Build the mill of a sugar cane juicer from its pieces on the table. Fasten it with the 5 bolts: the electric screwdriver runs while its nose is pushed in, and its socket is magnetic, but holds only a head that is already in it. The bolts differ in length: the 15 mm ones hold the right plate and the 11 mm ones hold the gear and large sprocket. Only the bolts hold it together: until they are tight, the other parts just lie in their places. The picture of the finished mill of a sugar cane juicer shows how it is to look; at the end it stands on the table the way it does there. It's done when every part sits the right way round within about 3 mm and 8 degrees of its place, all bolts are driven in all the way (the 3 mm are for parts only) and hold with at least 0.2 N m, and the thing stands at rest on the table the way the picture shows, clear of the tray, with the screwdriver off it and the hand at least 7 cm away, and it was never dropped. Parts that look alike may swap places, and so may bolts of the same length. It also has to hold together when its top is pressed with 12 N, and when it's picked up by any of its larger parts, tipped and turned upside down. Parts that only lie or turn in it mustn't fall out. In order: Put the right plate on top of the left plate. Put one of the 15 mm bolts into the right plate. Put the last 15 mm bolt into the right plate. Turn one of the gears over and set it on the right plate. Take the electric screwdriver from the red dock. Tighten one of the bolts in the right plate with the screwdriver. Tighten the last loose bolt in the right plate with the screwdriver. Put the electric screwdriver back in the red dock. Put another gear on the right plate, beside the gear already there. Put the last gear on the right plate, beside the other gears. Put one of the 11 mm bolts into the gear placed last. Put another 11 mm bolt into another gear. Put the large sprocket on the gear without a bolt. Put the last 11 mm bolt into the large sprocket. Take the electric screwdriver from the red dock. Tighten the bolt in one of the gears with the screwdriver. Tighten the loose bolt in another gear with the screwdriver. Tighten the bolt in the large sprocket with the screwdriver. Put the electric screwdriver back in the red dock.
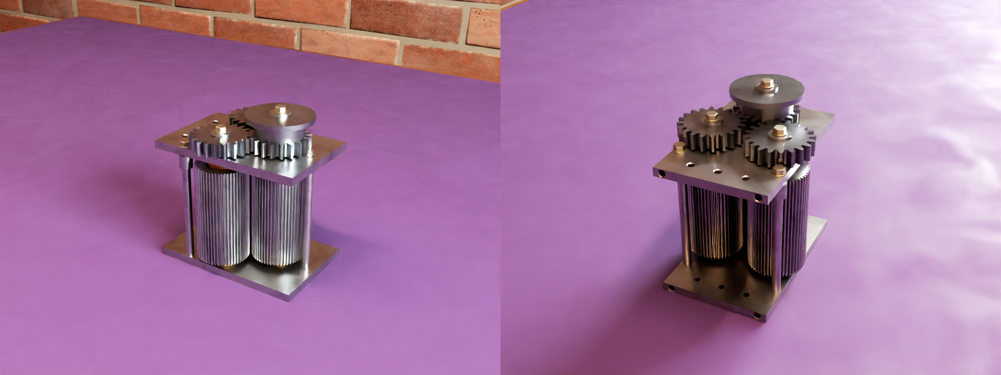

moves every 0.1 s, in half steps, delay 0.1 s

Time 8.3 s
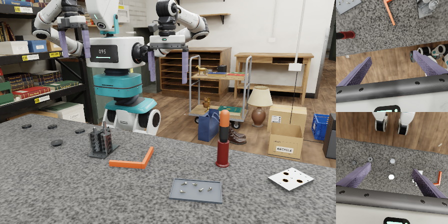C519 R390527529499600499589500454128e336492569 L497547479501600500411500545128e534497542

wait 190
B499500501
R504500499 L505500502 B493500506
R510500498500496500500 L515500509500496500500 B483500515
R520498496500494500500 L529500518500494500500 B472499525
R528498495498492501500 L538498524498492501500 B462499535
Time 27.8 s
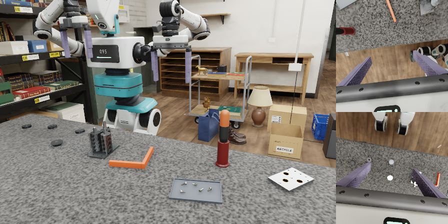C519 R394527530500600499590500457128e340492570 L503548484501600501409501542128e538499548

R528498495498492501500 L538498524498492501500 B453498542
R526498496500494500500 L536498524500494500500 B446498548
R523498499500494500500 L531500524502494499500e512526513 B441497554
R519500499498494501500 L525500520502494499500e506504521 B437497558
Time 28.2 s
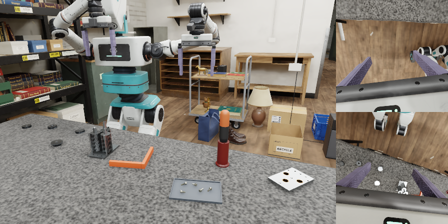C519 R418527545500600499596500474128e359491577 L534547519500600500403500525128e558509585

R515500500 L518500519e500480528 B434496560
R509500501500498500500 L512500514501498497500e496464527 B434496560
R504500500500498500500 L506496509499498498500e492462523 B435496559
R499502498 L498498501e490468513 B438497556
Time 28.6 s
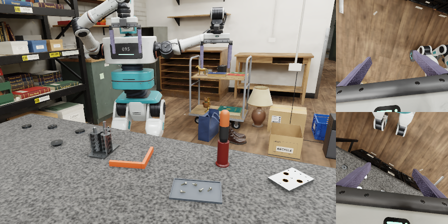C519 R445527572499600499600501495128e382491593 L564548571500600500400500504128e572506642

R495500498 L493500494 B442497552
R488498498499502498500 L490500487502502499500e496484489 B449498547
R483500496499504498500 L487500479502504499500 B456498541
R480502493502506499500 L484500472500506500500 B465499532
